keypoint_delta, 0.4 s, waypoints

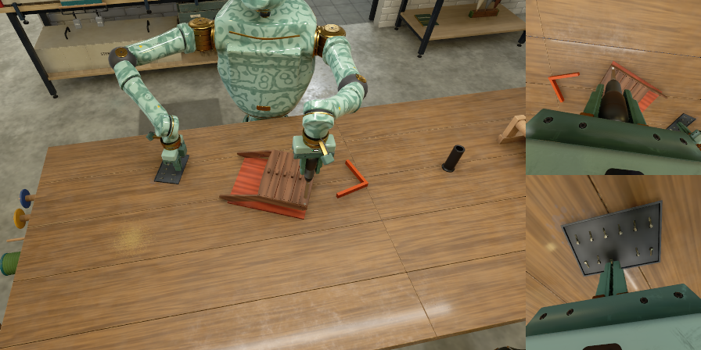R -319 1040 913, 1 100 0, 13 0 99, 2. L 140 815 705, 0 100 0, -100 0 -7, 34. Base. Camera 1068, 0 77 64, 100 0 0

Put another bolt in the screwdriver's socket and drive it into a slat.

R489486505564492500539496506 L500499501534500501466500496 B500500500
